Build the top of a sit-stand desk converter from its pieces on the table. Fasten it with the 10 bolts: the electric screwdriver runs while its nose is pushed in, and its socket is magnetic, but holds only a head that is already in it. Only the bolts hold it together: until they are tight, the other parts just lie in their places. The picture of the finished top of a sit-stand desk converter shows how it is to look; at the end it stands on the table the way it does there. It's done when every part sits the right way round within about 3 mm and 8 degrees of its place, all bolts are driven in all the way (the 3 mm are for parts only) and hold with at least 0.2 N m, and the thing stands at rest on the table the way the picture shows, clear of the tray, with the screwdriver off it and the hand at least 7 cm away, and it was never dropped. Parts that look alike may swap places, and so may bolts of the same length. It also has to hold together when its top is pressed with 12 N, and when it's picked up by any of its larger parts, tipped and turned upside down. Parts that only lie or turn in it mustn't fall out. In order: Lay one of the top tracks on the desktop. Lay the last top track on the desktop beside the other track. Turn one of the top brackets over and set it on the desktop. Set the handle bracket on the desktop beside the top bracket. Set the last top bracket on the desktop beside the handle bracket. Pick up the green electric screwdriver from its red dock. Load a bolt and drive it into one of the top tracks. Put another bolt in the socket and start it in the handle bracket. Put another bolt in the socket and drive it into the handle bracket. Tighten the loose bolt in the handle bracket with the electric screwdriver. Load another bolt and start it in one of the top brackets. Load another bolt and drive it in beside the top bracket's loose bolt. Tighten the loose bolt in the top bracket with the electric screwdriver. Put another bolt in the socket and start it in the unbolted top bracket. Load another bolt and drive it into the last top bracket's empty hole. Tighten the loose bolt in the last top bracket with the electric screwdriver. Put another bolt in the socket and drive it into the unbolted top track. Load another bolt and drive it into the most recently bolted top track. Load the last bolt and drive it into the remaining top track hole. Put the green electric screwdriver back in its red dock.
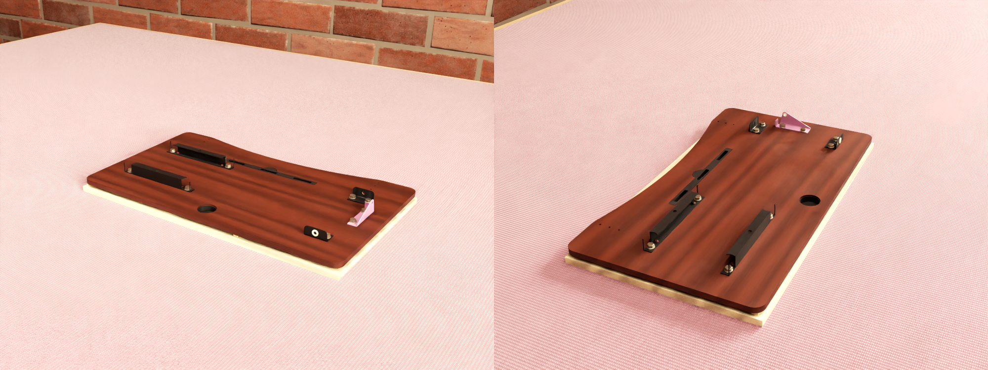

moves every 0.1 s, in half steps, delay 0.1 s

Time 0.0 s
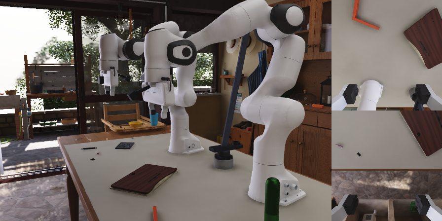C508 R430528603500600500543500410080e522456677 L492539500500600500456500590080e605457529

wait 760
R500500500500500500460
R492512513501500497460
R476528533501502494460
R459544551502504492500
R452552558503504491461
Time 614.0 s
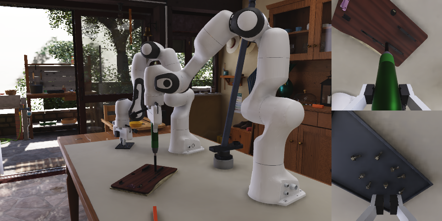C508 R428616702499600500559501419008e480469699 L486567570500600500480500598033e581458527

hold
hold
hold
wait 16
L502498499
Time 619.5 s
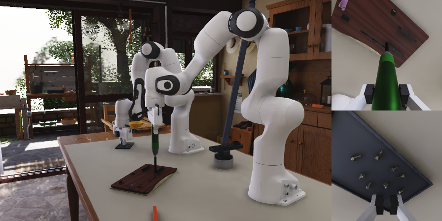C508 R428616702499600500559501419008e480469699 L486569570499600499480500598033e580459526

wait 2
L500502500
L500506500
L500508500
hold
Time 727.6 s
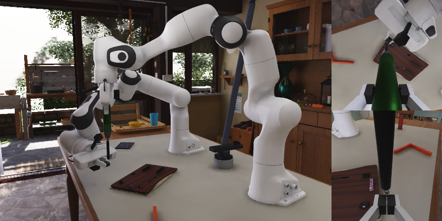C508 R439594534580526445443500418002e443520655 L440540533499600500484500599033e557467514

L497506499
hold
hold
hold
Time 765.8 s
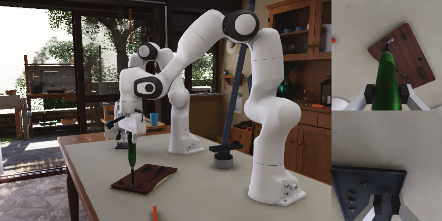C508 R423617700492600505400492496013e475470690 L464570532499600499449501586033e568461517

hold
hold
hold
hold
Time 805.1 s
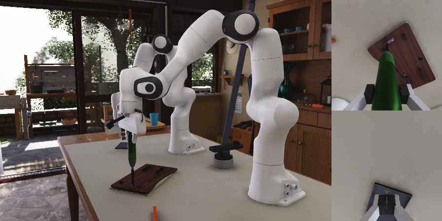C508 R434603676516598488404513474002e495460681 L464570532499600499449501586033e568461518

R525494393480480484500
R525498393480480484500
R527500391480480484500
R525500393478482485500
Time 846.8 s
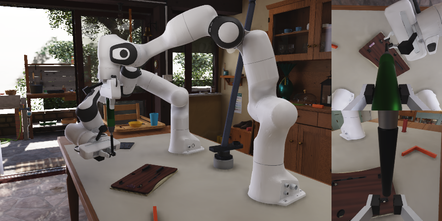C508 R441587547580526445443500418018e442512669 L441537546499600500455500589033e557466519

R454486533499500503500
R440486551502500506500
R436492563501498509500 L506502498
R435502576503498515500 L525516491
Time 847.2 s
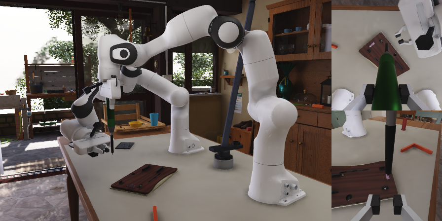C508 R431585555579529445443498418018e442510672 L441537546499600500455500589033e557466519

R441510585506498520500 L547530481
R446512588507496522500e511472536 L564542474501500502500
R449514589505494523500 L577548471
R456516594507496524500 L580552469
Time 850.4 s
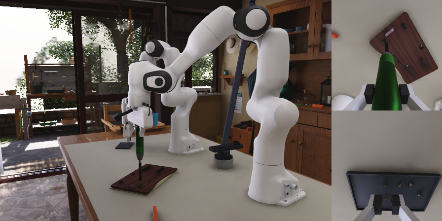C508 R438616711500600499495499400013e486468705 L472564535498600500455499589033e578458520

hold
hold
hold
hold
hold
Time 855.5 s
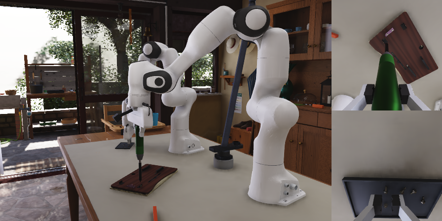C508 R438617712500600500495500400013e485468705 L472564535498600500455499589033e578458520

hold
hold
hold
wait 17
L500502500497500499500
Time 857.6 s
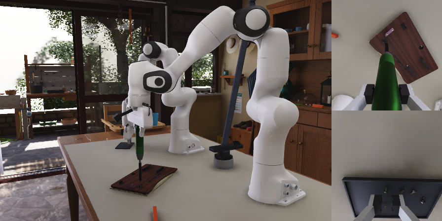C508 R438617712500600500495500400013e485468705 L472564535498600500455499589033e578458520

L500506500
L499508503
L498506501
L500506500
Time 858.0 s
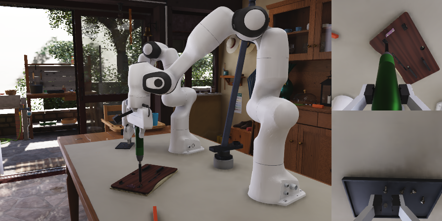C508 R437617712500600500495500400013e485468705 L472565535498600498455500590033e577459520

L500506500
hold
hold
hold
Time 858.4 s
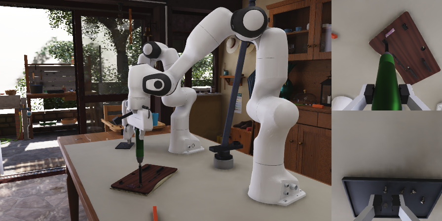C508 R437617712500600500495500400013e485468705 L472566535498600498455500590033e576459520

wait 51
L500500500
L499502498
L499500498502500499500
hold
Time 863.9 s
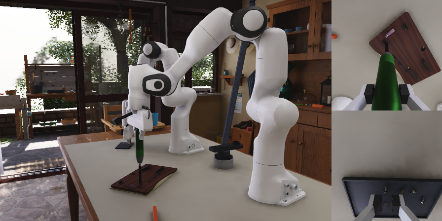C508 R437617712500600500495500400013e485468705 L472567535498600499455500590033e575459519

L500498500
hold
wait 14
L500500500
L500504500
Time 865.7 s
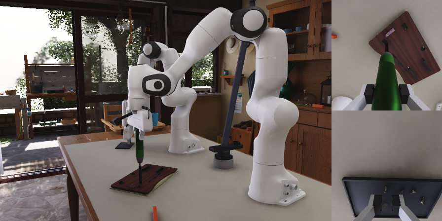C508 R437617712500600500495500400013e485468705 L472567535498600499455500590033e575459519

L500506500
L500506500
L500504500
hold
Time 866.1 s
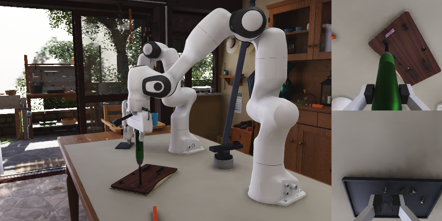C508 R437617712500600500495500400013e485468705 L472569535498600499455500589033e574459519

hold
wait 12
L500504500
L500510500
L500514500
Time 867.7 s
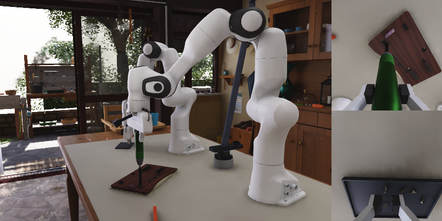C508 R437617712500600500495500400013e485468705 L472569535498600499455500589033e574459519

hold
hold
L502510499
hold
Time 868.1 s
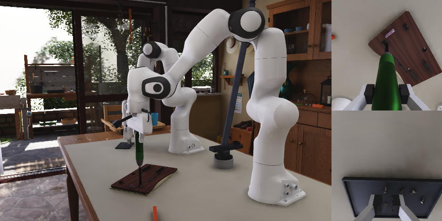C508 R437617712500600500495500400013e485468705 L471570535499600499455500589033e573460519

hold
hold
hold
hold
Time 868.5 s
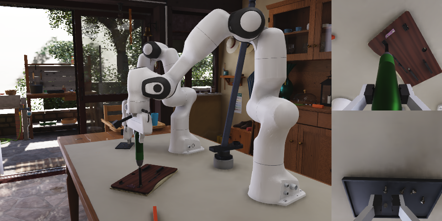C508 R437617712500600500495500400013e485468705 L471570535499600499455500589033e573460519

hold
L503504501
L503500501
L501498502
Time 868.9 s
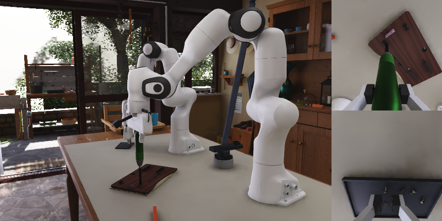C508 R437617712500600500495500400013e485468705 L472569535498600499455500589033e574459519

L500498500
hold
hold
hold
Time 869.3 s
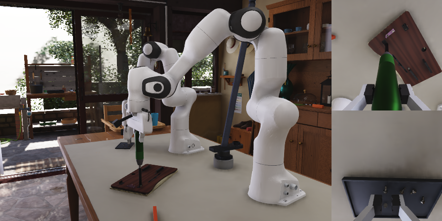C508 R437617712500600500495500400013e485468705 L472569535498600499455500590033e574459519

hold
hold
hold
hold
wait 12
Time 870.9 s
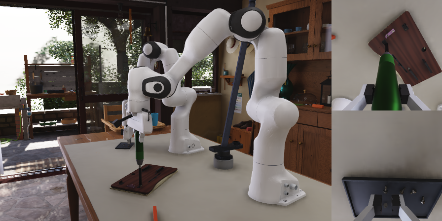C508 R437617712500600500495500400013e485468705 L472569535498600499455500590033e574459519

hold
hold
hold
hold
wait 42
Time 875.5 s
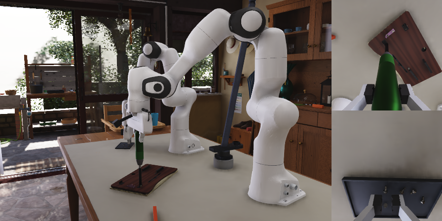C508 R437617712500600500495500400013e485468705 L472569535498600499455500590033e574459519

hold
hold
hold
hold
hold
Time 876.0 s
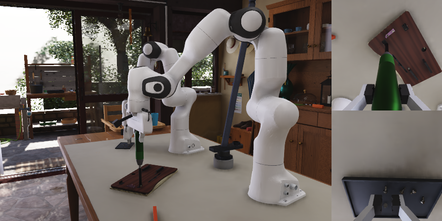C508 R437617712500600500495500400013e485468705 L472569535498600499455500589033e574459519

hold
hold
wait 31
R500500500500502500500
R501504502500506500500
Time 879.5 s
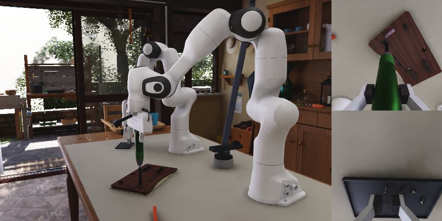C508 R437617712500600500494500400013e485468705 L472569535498600499455500589033e574459519

R501508502500508500500
R501508502500508500500
R499506503500508500500
R499506503500506500500
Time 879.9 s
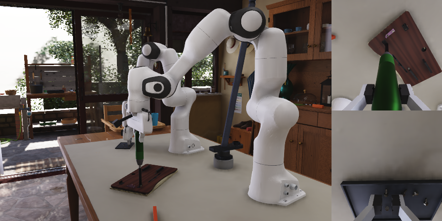C508 R438618712500600500488500401013e484469706 L472569535498600499455500590033e574459519

R500506500
R500504500
R500504500
R499504498
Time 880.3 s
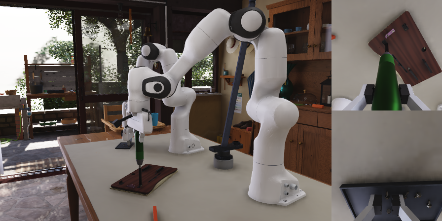C508 R438619712500600500487500401013e482470706 L472569535498600499455500589033e574459519

R500504500
hold
R500502500
hold
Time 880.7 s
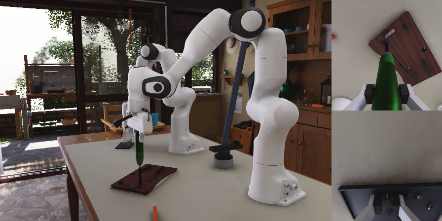C508 R438620712500600500487500401013e482470706 L472569535498600499455500590033e574459519

hold
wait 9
R500500500500500500497
hold
hold
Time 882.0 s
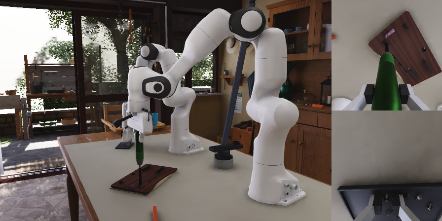C508 R438620712500600500487500401010e481471706 L472569535498600499455500589033e574459519

R500500500500500500497
hold
hold
hold
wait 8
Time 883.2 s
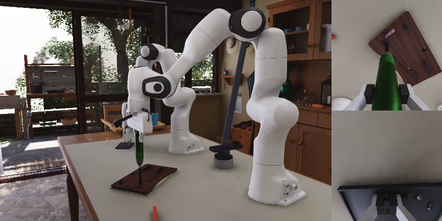C508 R438620712500600500487500401006e481471706 L472569535498600499455500590033e574459519

hold
hold
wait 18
R498492501
R492480503
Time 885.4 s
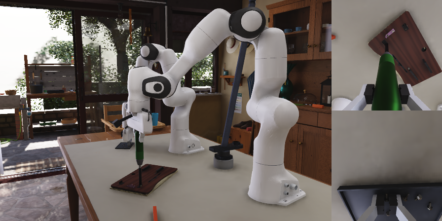C508 R437620712500600500487500401006e482470706 L472569535498600499455500589033e574459519

R488484503
R487504502
R489516502
R494512502
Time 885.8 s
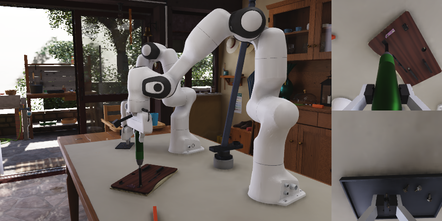C508 R435619713500600500487500401006e482470707 L472569535498600499455500590033e574459519

R500506500
hold
hold
hold
hold
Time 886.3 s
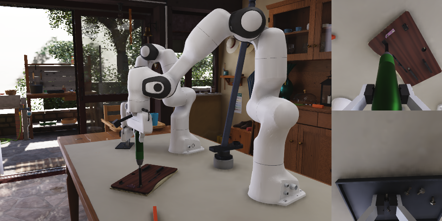C508 R435620713500600500487500401006e481471707 L472569535498600499455500589033e574459519

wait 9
R500500500500500500509
hold
hold
hold
hold
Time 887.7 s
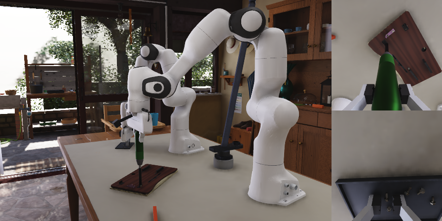C508 R435620713500600500487500401015e481471707 L472569535498600499455500590033e574459519

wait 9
R500500500500500500497
R500490500500498500500
R500478500500494500500
R500478500500484500500
R500490500500474500500
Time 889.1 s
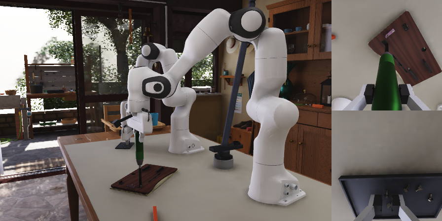C508 R435617713500600500490500400012e485469706 L472569535498600499455500589033e574459519

R503498501500468500500
R501500502500464500500
R502502499500464500503e507502514
R502500499500464500500
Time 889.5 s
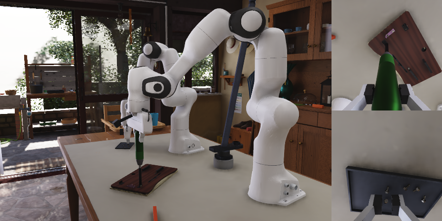C508 R435616713500600500512500401012e486469707 L472569535498600499455500590033e574459519

R503500501500464500500
R500500500500464500497
R500502500498464501500
R501500502498464501500
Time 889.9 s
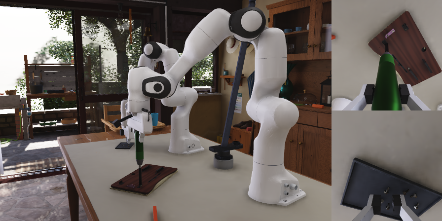C508 R435617713500600500539500408015e487469709 L472569535498600499455500589033e574459519

R503500501500464500497
R502500499500464500500
R502500499500464500500
R501500502500466500500
